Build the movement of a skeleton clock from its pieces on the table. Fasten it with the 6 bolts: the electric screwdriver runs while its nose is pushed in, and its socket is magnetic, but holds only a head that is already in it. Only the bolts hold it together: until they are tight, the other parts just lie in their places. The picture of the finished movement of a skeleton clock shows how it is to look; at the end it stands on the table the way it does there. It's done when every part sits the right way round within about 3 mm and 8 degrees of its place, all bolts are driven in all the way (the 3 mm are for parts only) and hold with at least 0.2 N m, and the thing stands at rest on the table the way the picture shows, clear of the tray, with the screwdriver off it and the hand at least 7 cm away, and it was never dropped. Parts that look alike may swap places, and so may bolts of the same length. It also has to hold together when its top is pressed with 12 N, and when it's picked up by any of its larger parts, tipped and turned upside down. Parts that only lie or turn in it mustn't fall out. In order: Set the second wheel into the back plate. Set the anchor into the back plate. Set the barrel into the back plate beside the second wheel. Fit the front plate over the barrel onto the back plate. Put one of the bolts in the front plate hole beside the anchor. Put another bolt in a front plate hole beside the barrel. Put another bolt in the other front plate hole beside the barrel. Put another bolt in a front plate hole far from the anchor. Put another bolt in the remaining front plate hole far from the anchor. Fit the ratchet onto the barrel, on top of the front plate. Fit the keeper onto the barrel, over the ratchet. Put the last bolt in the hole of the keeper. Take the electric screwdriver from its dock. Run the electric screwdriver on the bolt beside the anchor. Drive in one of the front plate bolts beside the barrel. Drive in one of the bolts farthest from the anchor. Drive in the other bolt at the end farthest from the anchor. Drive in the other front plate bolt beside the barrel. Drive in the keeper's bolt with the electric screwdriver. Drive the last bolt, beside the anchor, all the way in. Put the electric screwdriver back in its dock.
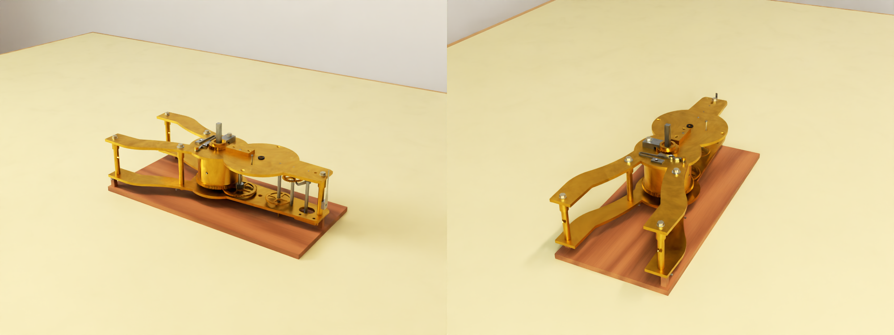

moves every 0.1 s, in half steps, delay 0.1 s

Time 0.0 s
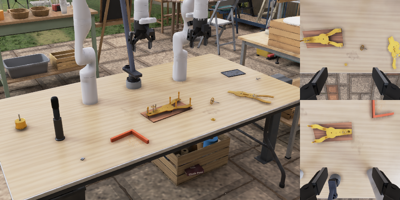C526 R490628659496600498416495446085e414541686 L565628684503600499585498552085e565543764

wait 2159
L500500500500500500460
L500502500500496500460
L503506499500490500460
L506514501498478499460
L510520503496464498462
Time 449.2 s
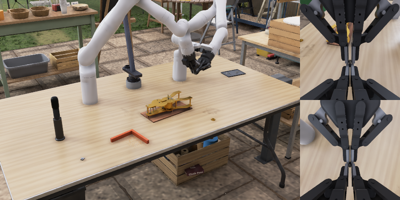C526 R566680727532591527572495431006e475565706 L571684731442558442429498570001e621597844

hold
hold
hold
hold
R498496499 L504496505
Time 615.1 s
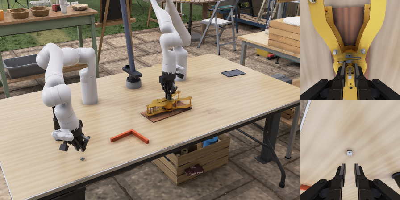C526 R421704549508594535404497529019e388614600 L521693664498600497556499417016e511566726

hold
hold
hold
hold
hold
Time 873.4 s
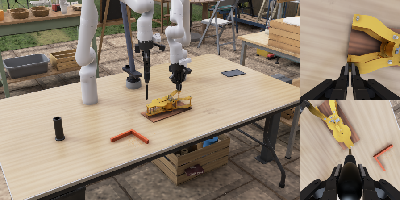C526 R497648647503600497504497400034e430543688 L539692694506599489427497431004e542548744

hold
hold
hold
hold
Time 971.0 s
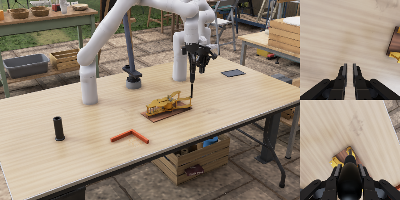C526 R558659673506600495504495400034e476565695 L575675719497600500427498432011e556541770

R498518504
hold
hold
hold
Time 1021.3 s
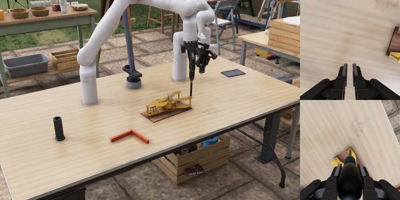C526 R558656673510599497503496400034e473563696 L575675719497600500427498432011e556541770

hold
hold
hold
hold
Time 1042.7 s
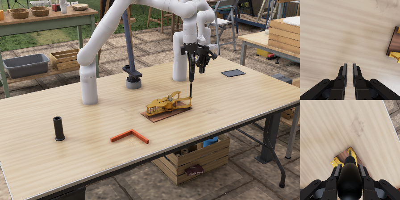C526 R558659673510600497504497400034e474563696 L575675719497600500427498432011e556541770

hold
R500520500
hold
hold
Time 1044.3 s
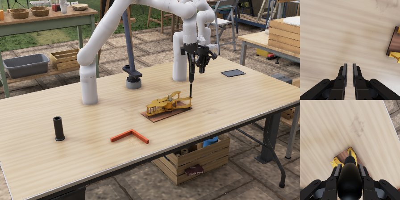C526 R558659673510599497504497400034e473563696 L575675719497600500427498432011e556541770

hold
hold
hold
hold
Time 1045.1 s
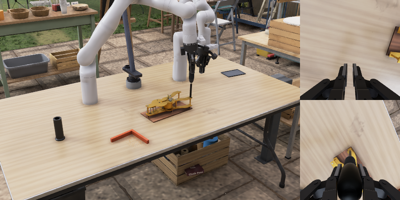C526 R558659673510599497504497400034e473563696 L575675719497600500427498432011e556541770

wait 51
R500516500
R500512500
R500506500
R500498500
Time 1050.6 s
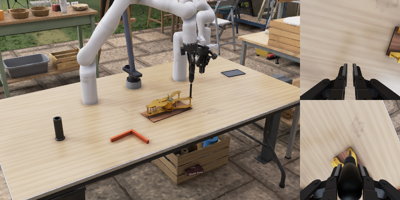C526 R558659673510599497504497400034e473563696 L575675719497600500427498432011e556541770

R500482500
R496468503
R491450513
R483452527
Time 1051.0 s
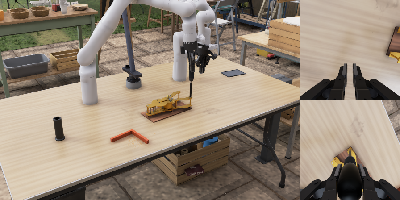C526 R557656673511599497503496400034e472562697 L575675719497600500427498432011e556541770

R469470547499500502500
R459478562
R456488572
R458496568
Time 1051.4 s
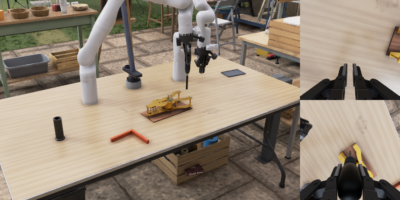C526 R551648682511599496503496400034e464557701 L575675719497600500427498432011e556542770

R464500551
R476500533
R489500512
hold
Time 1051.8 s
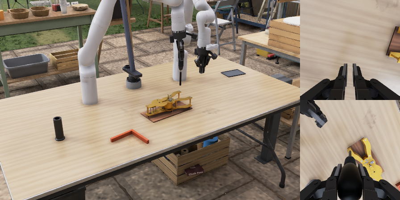C526 R544648693511599496503495400034e456552706 L575675719497600500427498432011e556542770

hold
hold
hold
R500498500
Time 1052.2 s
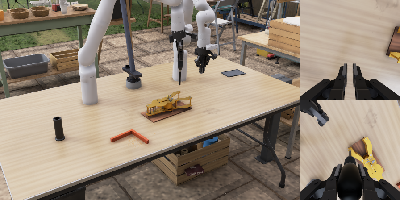C526 R544648694510599496503496400034e456552706 L575675719497600500427498432011e556541770

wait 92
R500500500
R498506499
R498516499
R497524501
R498526504
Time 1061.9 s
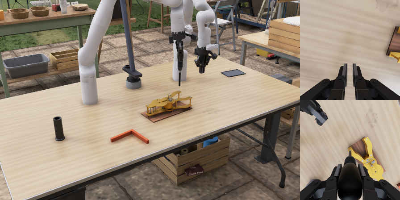C526 R544650694510599496503496400034e456552706 L575675719497600500427498432011e556541770

R499522502
R500514500
R498508499
R498506499
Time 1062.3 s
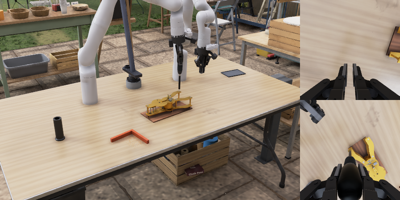C526 R543655694510599496503496400034e457553706 L575675719497600500427498432011e556541770

hold
hold
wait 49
R498498499
hold
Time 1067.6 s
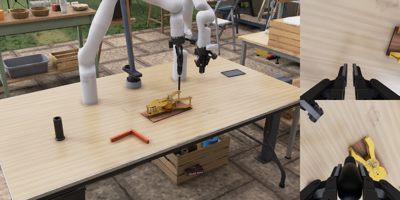C526 R543656694510599496503496400034e457553706 L575675719497600500427498432011e556541770

R498500499
hold
R500502500
R500502500
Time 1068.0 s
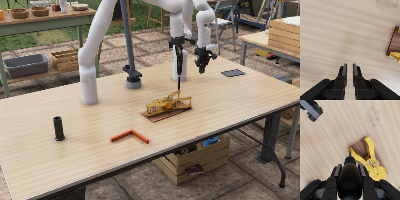C526 R543656694510599496503496400034e457553706 L575675719497600500427498432011e556541770

R499502502
hold
hold
R500498500
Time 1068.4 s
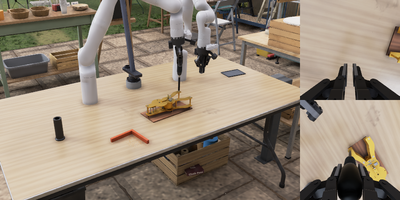C526 R543657694511599496503496400034e457553706 L575675719497600500427498432011e556541770

hold
hold
hold
hold
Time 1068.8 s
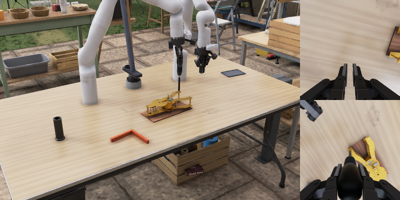C526 R543657694511599496503496400034e457553706 L575675719497600500427498432011e556541770

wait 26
R500502500
R500508500
R500514500
R500516500
R499514502
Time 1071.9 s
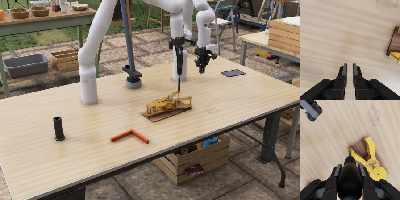C526 R543658694510599496503496400034e458553706 L575675719497600500427498432011e556541770

R499514502
R497516501
R500516500
R500516500
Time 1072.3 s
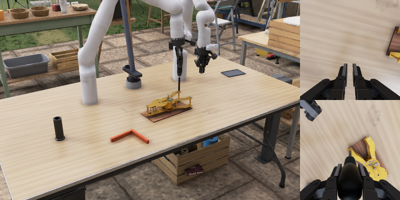C526 R543658694510599496503496400034e458553706 L575675719497600500427498432011e556541770

hold
R497518501
hold
hold
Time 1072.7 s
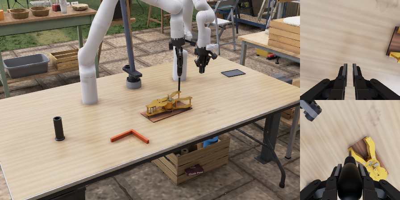C526 R543658694510599496503496400034e458553706 L575675719497600500427498432011e556541770

hold
hold
R499518502
hold
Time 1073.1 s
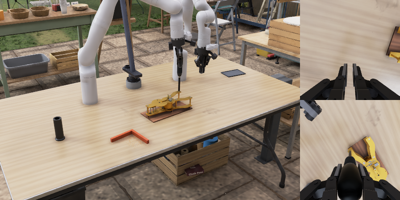C526 R543658694510599496503496400034e458553706 L575675719497600500427498432011e556541770

hold
hold
hold
hold
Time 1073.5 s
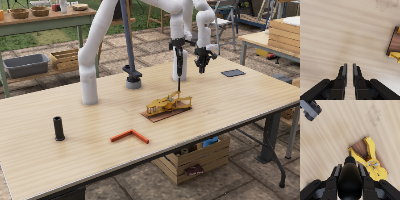C526 R543658694510599496503496400034e458553706 L575675719497600500427498432011e556541770

hold
hold
hold
hold
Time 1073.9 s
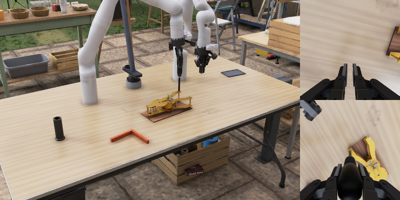C526 R543658694510599496503496400034e458553706 L575675719497600500427498432011e556541770

hold
hold
R498518499
hold
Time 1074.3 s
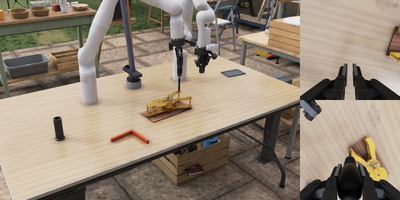C526 R543659694510599496503496400034e458553706 L575675719497600500427498432011e556541770

hold
R499516502
hold
hold
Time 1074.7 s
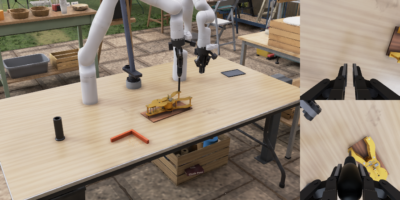C526 R543659694510599496503496400034e458553706 L575675719497600500427498432011e556541770

hold
hold
R497518501
hold
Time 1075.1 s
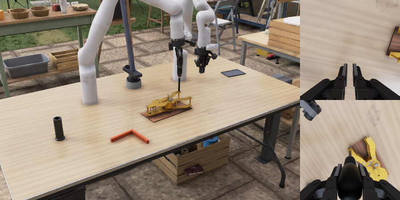C526 R543659694510599496503496400034e458553706 L575675719497600500427498432011e556541770

hold
R500516500
hold
hold
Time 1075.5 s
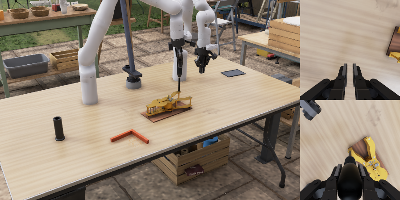C526 R543659694510599496503496400034e458553706 L575675719497600500427498432011e556541770

hold
hold
hold
hold
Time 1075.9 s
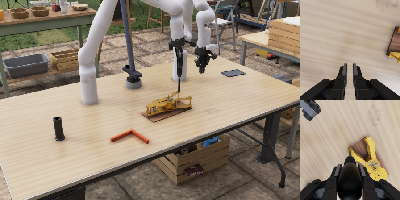C526 R543659694510599496503496400034e458553706 L575675719497600500427498432011e556541770

hold
R499516502
hold
hold
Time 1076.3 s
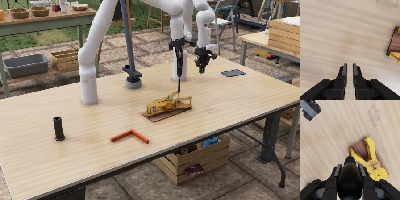C526 R543659694510599496504496400034e458553706 L575675719497600500427498432011e556541770

hold
hold
hold
hold
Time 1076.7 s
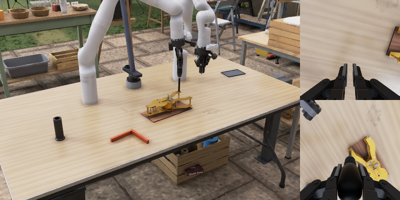C526 R543659694510599496503496400034e458553706 L575675719497600500427498432011e556541770

hold
hold
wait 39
R497514501
R497508501
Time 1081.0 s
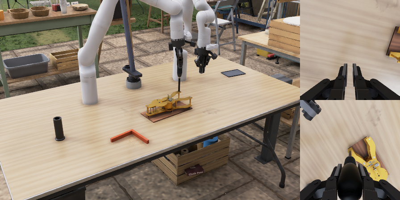C526 R543659694511599496503496400034e458553706 L575675719497600500427498432011e556541770

R497502501
R499492502
R497480501
R493466496
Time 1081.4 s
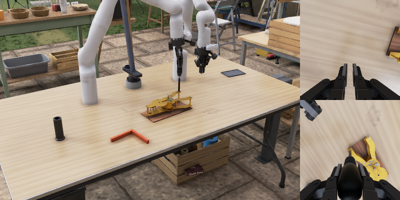C526 R543658694511599496503496400034e457553706 L575675719497600500427498432011e556541770

R487450486
R479458471
R466468457
R453478448
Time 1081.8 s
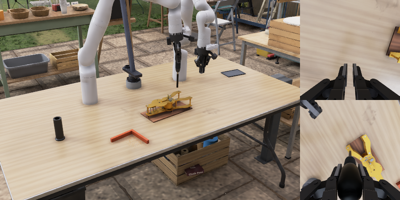C526 R539650690510599496503496400034e454551705 L575675719497600500427498432011e556541770

R450486445
R458492451
R471496465
R483498480
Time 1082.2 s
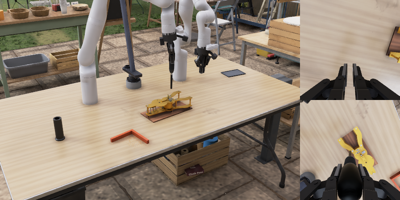C526 R530647679511599497504496400034e445547700 L575675719497600500427498432011e556541770

hold
hold
hold
hold
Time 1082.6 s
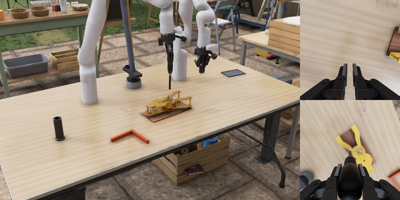C526 R529647677510599496503496400034e444547700 L575675719497600500427498432011e556541770

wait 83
R500500500
R501508498
R501516498
R501526498
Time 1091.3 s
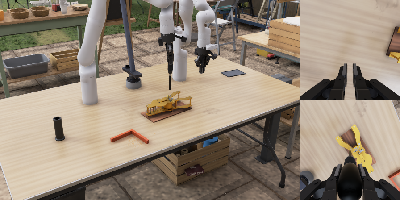C526 R529648677510599496503496400034e445547700 L575675719497600500427498432011e556541770

R502530496
R502528496
R501518498
R502508501
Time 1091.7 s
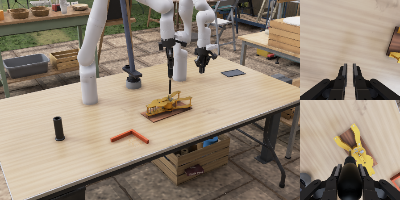C526 R529655677510599496503496400034e447548700 L575675719497600500427498432011e556541770

R497504501
hold
hold
hold
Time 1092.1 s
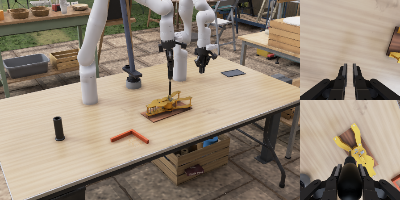C526 R529656677510599496503496400034e447548700 L575675719497600500427498432011e556541770

hold
hold
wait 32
R502498501
hold
